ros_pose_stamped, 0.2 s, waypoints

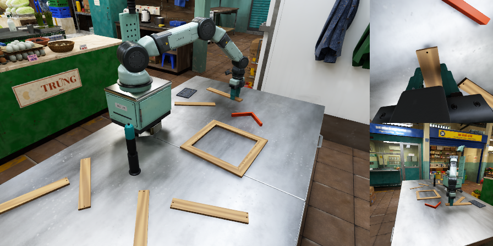R 307 511 64, 0 0 -100, -19 -98 0, 38. Camera 711 -725 649, -45 72 -53, 84 54 2
pose: {position: {x: 0.3074, y: 0.5107, z: 0.0639}, orientation: {x: -0.995, y: 0.098, z: -0.002, w: 0.001}}
gripper: {position: 0.0381}

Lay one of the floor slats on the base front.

pose: {position: {x: 0.3592, y: 0.4368, z: 0.0853}, orientation: {x: -0.995, y: 0.100, z: 0.000, w: -0.002}}
gripper: {position: 0.0281}
